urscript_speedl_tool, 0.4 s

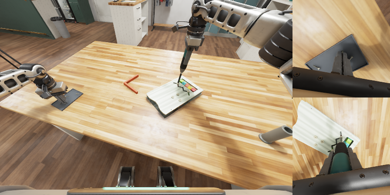R 205 272 484, 0 100 0, 17 0 98, 34. L -475 460 357, 0 100 0, -95 0 -30, 2. Base. Head 0 50. Camera 475, 0 76 64, 100 0 0

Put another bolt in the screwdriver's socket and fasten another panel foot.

speedl(in_tool([-0.004, -0.004, 0.004, 0.00, 0.00, 0.00]), a=5) # right
rq_move(254) # right
speedl(in_tool([0.000, 0.000, 0.000, 0.00, 0.00, 0.00]), a=5) # left
rq_move(255) # left
set_base([0.000, 0.000, 0.000])
set_head([0.00, 0.00])
